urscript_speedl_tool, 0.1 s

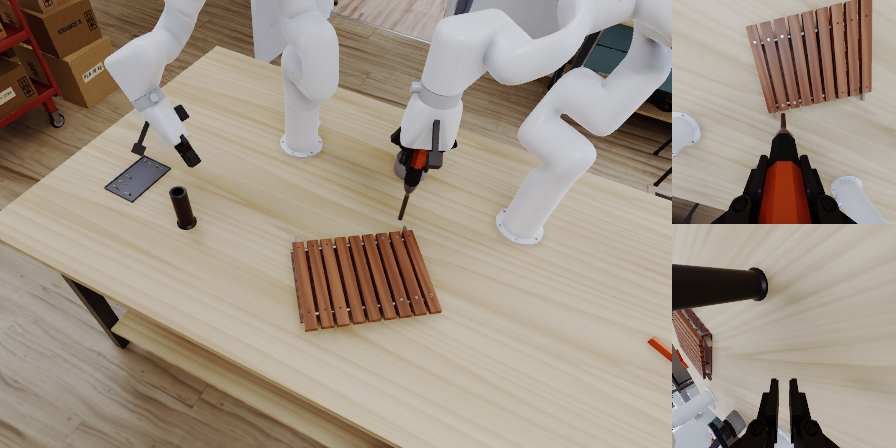R -317 798 839, 51 80 -31, -53 58 62, 10. L 214 598 661, -1 100 1, -100 -1 3, 30. Camera 887, 6 78 62, 100 -8 0

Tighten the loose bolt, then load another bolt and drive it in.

speedl(in_tool([0.178, 0.059, -0.087, -0.50, 0.24, 1.46]), a=5) # right
rq_move(217) # right
speedl(in_tool([0.014, -0.087, 0.041, 0.00, 0.00, 0.00]), a=5) # left
rq_move(255) # left
